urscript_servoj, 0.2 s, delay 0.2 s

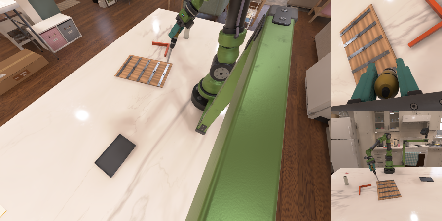R joints -8 9 -62 125 34 69 85, 307 -182 172, 52 27 -81, -7 -93 -35, 35. Camera 12 442 530, 24 -44 -87, -88 -48 0
servoj([-0.1319, 0.1553, -1.0877, 2.1738, 0.5907, 1.2080, 1.4764])
rq_move(161)

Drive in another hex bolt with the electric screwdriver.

servoj([-0.4364, -0.0420, -0.9643, 2.1810, 0.2299, 0.7834, 2.1757])
rq_move(188)
